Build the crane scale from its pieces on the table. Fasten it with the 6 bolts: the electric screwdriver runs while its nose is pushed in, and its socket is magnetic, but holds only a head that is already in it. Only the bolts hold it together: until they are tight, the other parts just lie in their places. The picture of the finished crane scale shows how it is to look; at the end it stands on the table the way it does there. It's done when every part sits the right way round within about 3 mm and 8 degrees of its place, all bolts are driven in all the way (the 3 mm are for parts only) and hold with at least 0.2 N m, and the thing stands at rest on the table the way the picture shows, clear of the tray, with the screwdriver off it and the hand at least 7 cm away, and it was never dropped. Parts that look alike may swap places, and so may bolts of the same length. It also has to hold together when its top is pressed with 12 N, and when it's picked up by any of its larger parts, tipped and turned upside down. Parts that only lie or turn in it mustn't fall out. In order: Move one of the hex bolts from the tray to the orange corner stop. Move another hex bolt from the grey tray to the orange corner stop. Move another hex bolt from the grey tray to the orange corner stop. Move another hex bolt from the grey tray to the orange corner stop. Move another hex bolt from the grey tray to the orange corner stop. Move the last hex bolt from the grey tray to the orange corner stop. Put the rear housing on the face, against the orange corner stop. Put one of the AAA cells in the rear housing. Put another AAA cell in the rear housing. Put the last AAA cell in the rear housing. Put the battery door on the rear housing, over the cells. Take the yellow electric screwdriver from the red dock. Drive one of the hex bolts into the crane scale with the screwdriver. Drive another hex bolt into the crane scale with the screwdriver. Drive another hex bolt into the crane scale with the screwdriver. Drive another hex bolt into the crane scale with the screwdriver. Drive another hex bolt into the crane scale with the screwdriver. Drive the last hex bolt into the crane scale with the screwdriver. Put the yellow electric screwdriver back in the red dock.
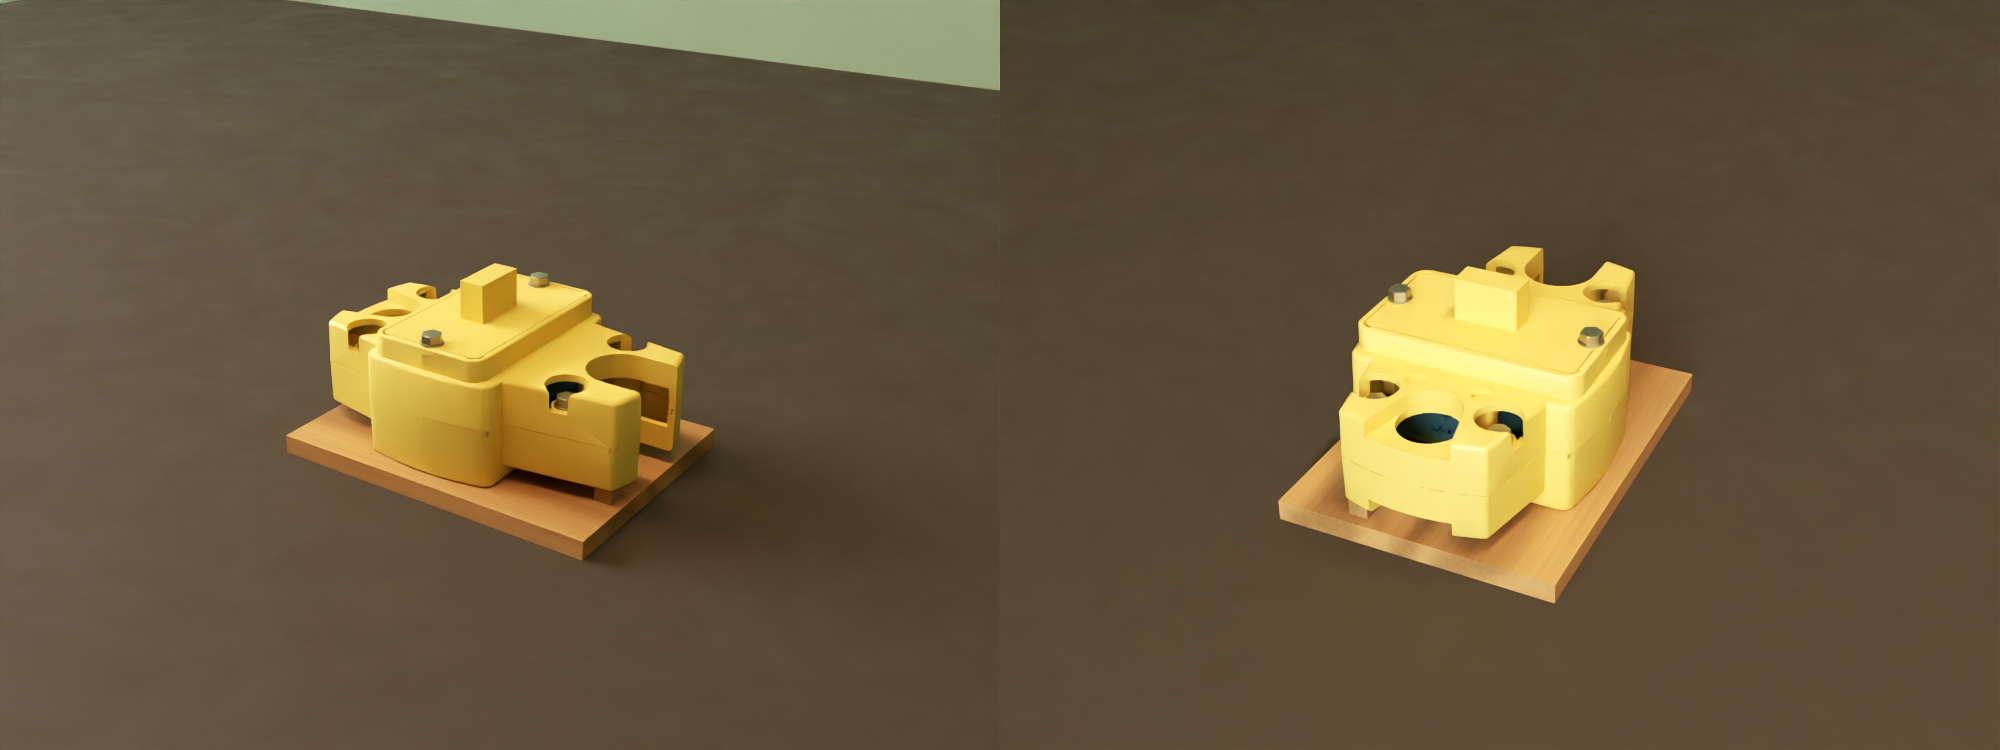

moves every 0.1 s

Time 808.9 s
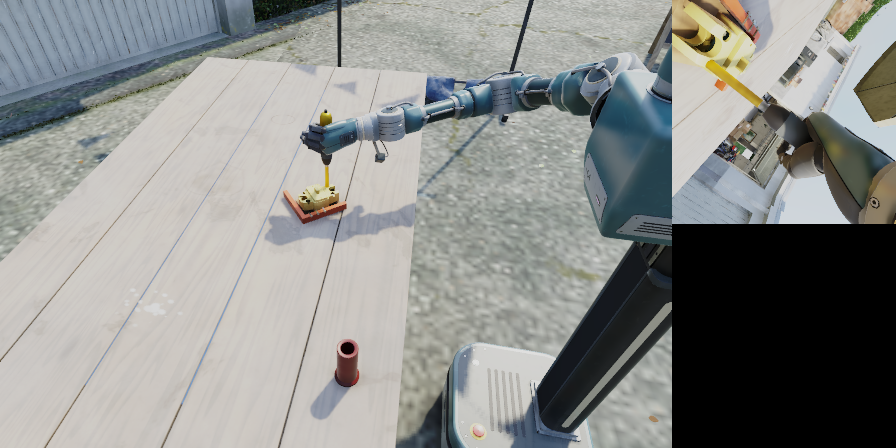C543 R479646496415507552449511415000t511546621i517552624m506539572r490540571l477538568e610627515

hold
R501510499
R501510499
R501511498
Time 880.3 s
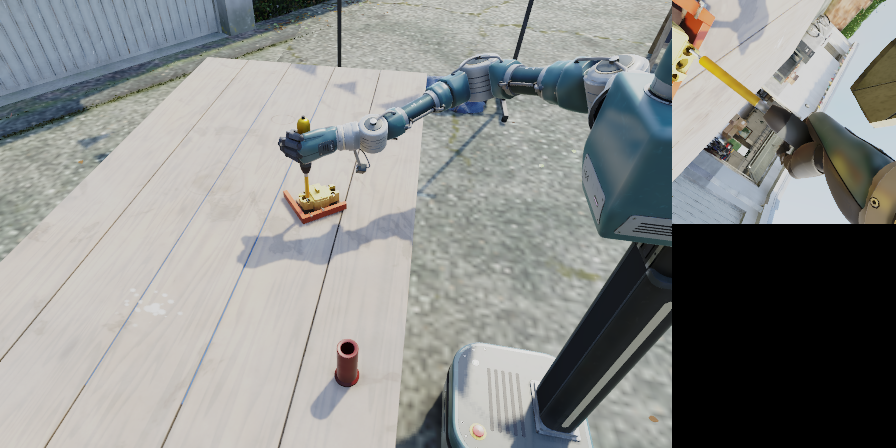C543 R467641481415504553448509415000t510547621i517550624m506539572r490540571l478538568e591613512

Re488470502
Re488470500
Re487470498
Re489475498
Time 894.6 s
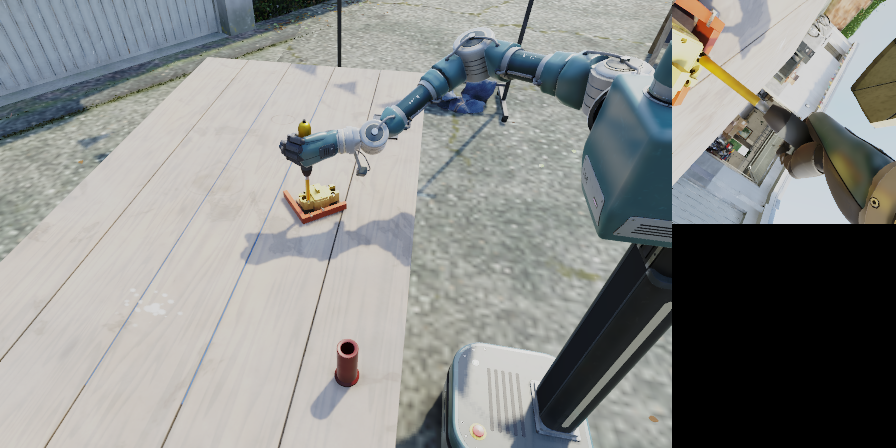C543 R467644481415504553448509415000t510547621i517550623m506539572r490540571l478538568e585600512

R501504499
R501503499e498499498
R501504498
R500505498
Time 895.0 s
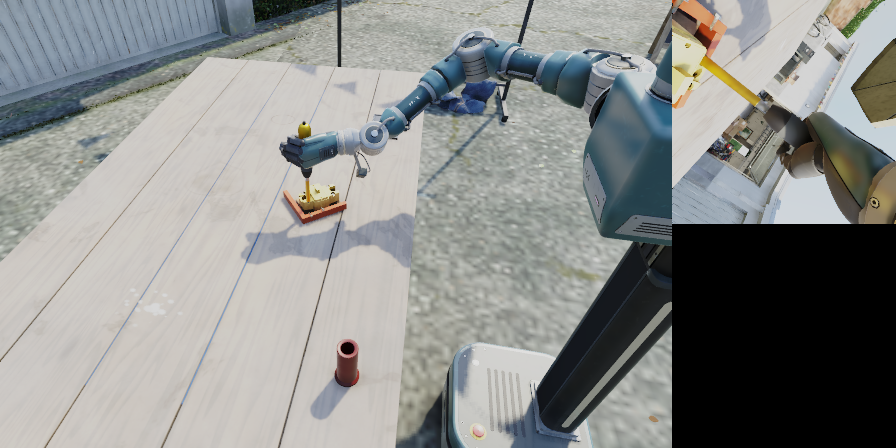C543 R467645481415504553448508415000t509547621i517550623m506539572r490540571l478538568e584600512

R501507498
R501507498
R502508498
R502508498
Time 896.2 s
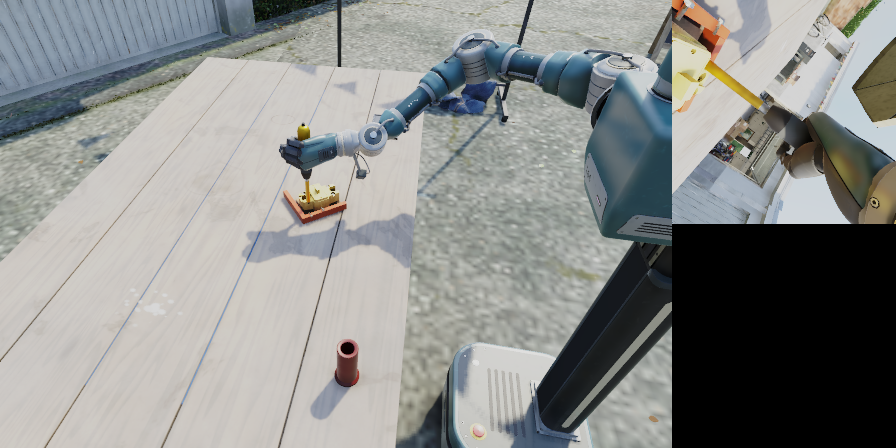C543 R467646481415506553448508415000t509547621i517550623m506539572r490540571l478538568e584601511

R503511498
hold
hold
hold
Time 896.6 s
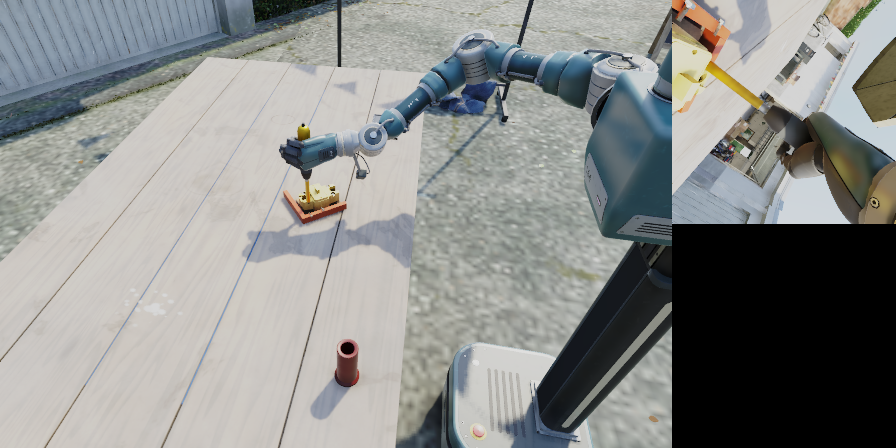C543 R467646481415506553448508415000t509547621i517550623m506539572r490540571l477538568e584601511

R503511497
hold
hold
R503510498
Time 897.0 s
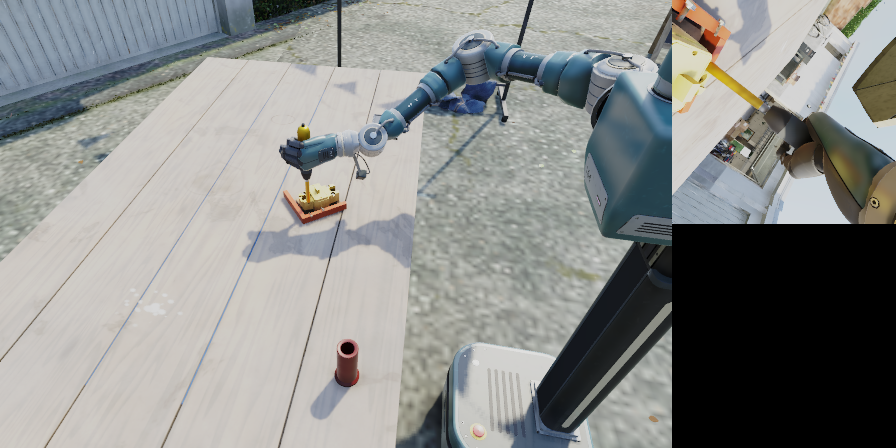C543 R467647481415506553448508415000t509547621i517550623m506539572r490540571l477538568e584601511

hold
hold
hold
hold
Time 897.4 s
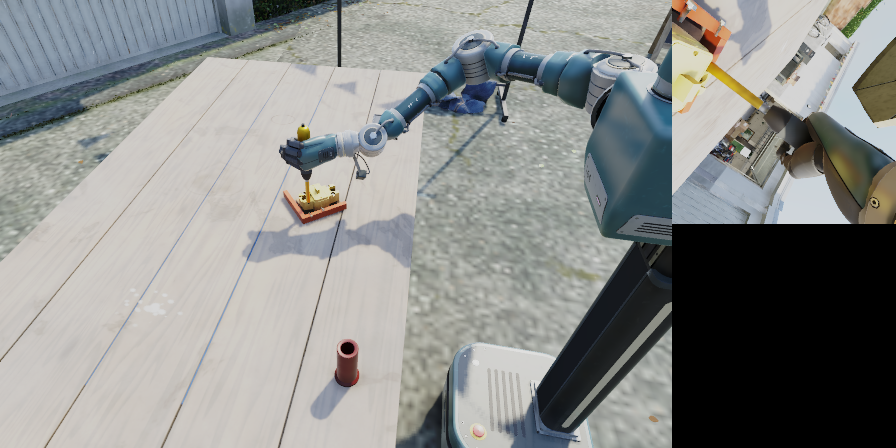C543 R467647481415506553448508415000t509547621i517550623m506539572r490540571l477538568e584601511

hold
hold
hold
hold
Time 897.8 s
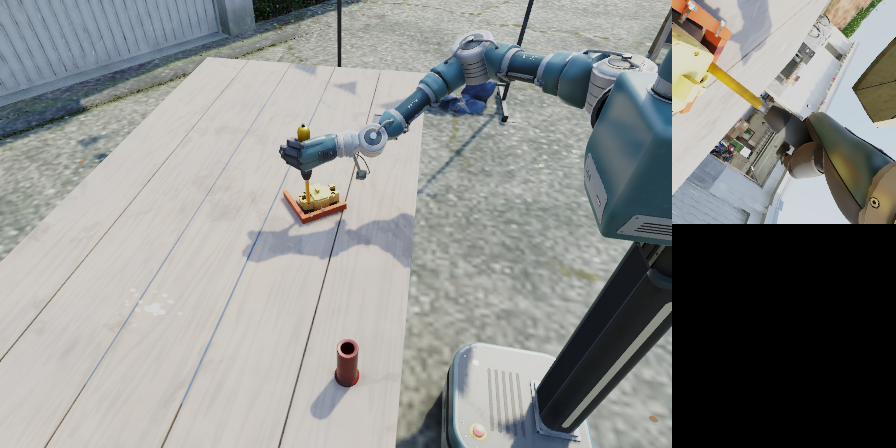C543 R467647481415506553448508415000t509547621i517550623m506539572r490540571l477538568e584601511

hold
hold
hold
hold
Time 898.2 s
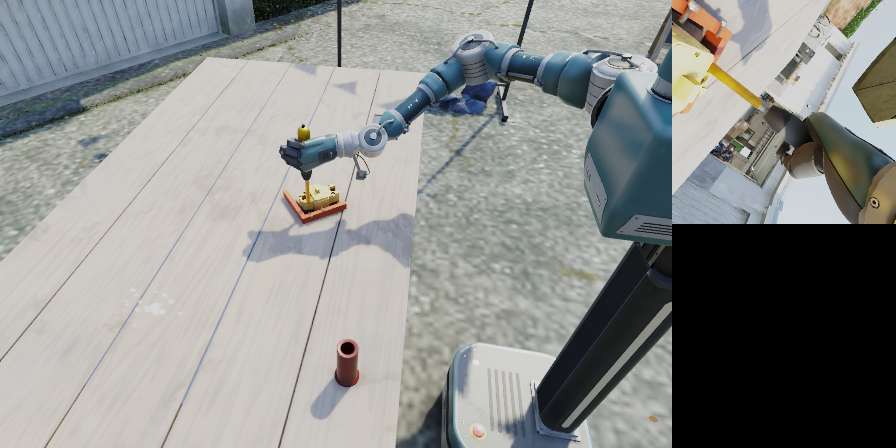C543 R467647481415506553448508415000t509547621i517550623m506539572r490540571l477538568e584601511

hold
hold
hold
hold
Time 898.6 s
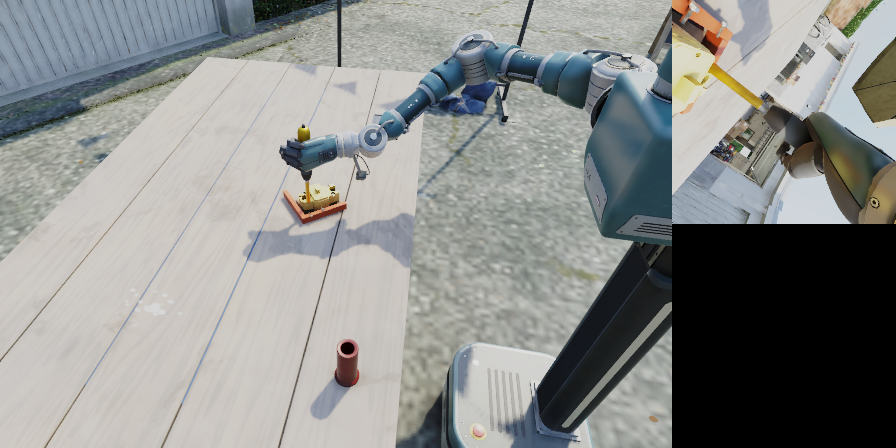C543 R467647481415506553448508415000t509547621i517550623m506539572r490540571l477538568e584602511

hold
hold
hold
hold
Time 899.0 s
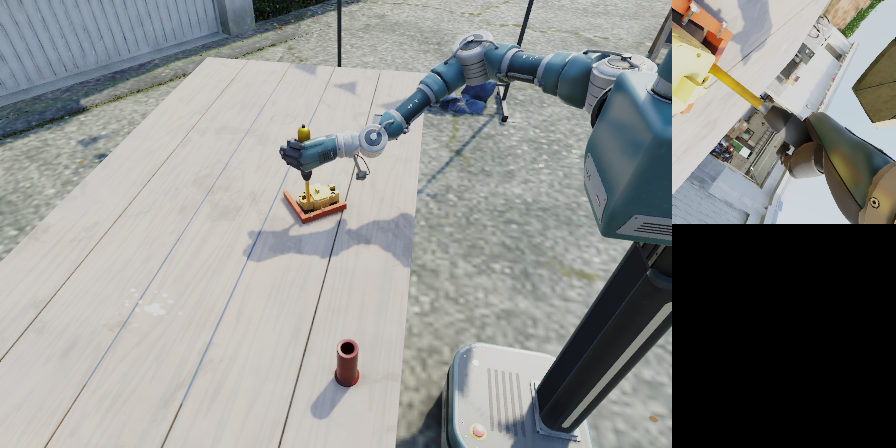C543 R467647481415506552448508415000t509547621i517550623m506539572r490540571l477538568e584602511

hold
hold
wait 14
R505510499500500503500
R509512501499500506500
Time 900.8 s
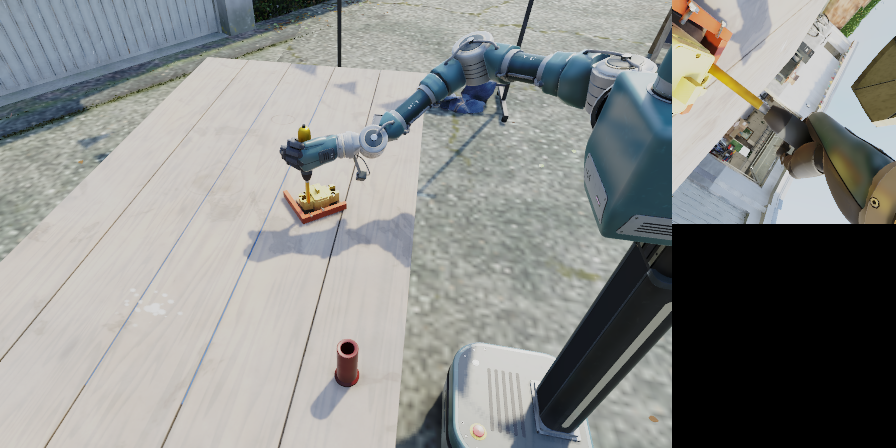C543 R467647482415505553448507415000t509547621i517550623m506539572r490540571l477538568e584602511

R513512503497500509500
R515513505496500511500
R515513505496500511500
R514514504497500511500
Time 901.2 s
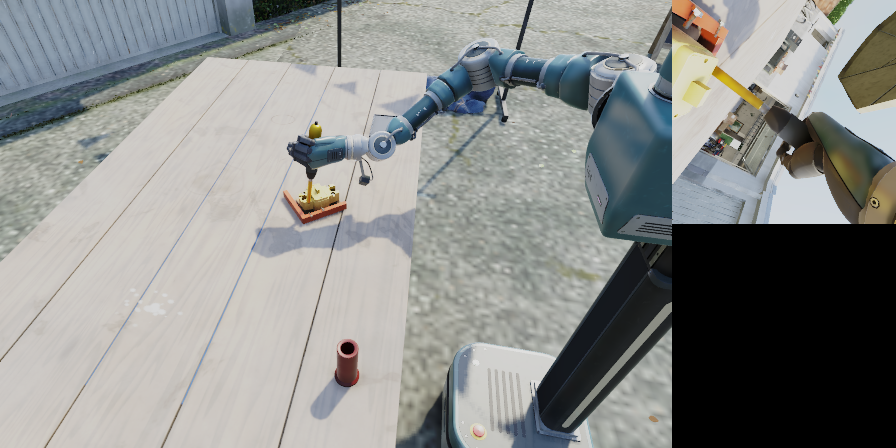C543 R472647484415499553447494415000t509547621i517550623m506539572r490540571l477538568e589607513

R512514503498500510500
R510514502499500508500
R507515501
hold
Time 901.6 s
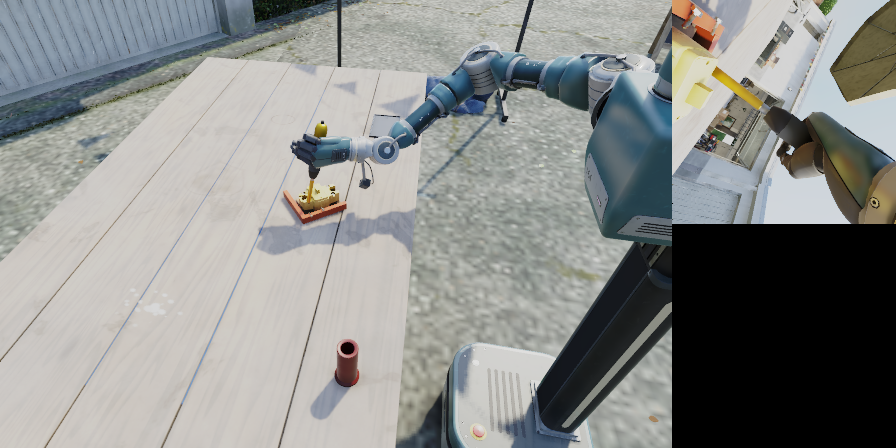C543 R474646485415496553448488416000t509547621i517550623m506539572r490540571l477538568e591609514

R505515499
hold
hold
R505515499501499504500
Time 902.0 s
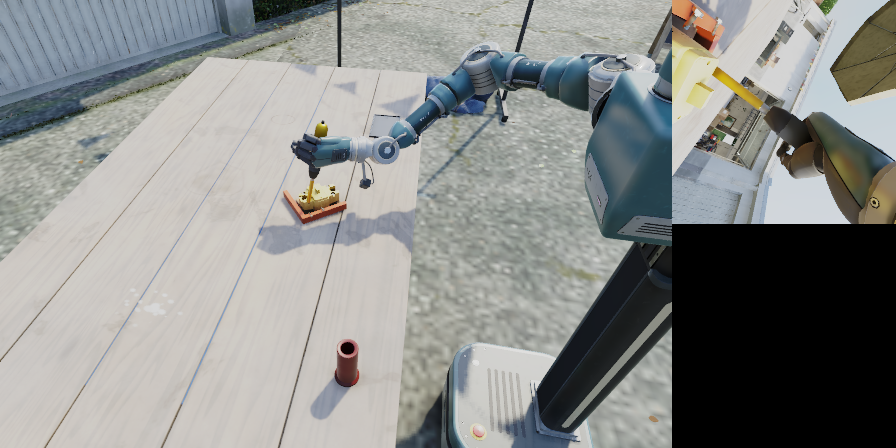C543 R474646486415496553448488416000t509547621i517550623m506539572r490540571l477538568e591609514

R506515499501500505500
R506515500501500505500
R506515500
R506515500501499505500
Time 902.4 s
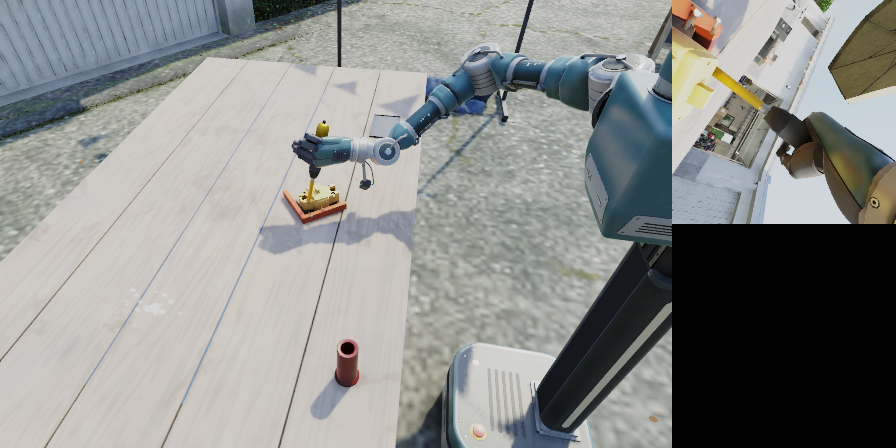C543 R474646486416495553448486416000t509547621i517550623m506539572r490540571l477538568e592610514

R507515500
hold
R506515500502500505500
hold
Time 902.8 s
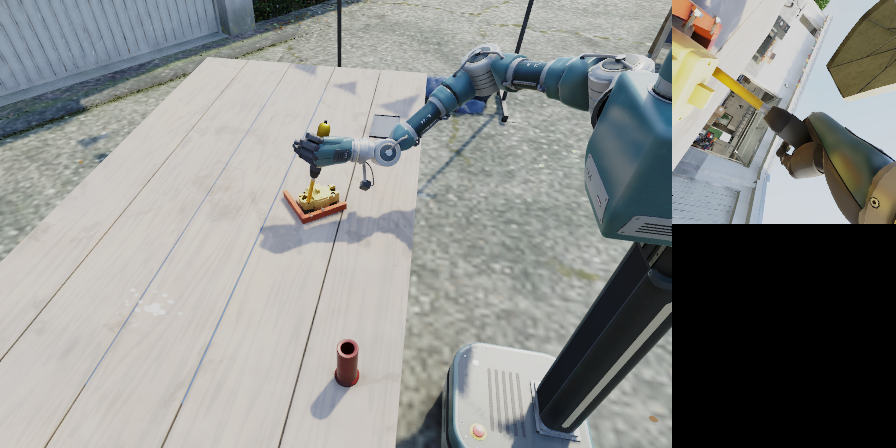C543 R475646486416494554448484416000t509547621i518549623m506539572r490540571l477538569e592610514

Ri505475485
R505515499
Rt510524487
Ri502489492
